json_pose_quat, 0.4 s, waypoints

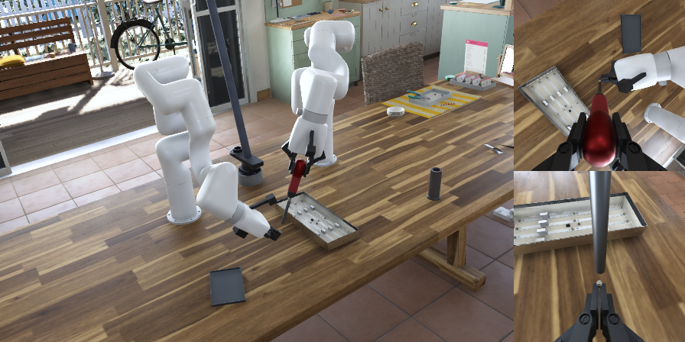R 431 -192 57, 18 69 -70, 97 -26 0, 2. L 458 -92 268, -8 -33 -94, -54 -78 31, 35. Camera 1476 -857 920, -76 46 -46, 55 83 -8
{"right": {"position": [0.431, -0.192, 0.057], "rotation": [0.236, -0.732, -0.562, -0.305], "gripper": 0.002}, "left": {"position": [0.458, -0.092, 0.268], "rotation": [0.170, 0.943, -0.286, 0.010], "gripper": 0.035}}

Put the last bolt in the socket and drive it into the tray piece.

{"right": {"position": [0.434, -0.185, 0.078], "rotation": [0.233, -0.732, -0.564, -0.302], "gripper": 0.000}, "left": {"position": [0.458, -0.092, 0.269], "rotation": [0.171, 0.943, -0.286, 0.010], "gripper": 0.000}}
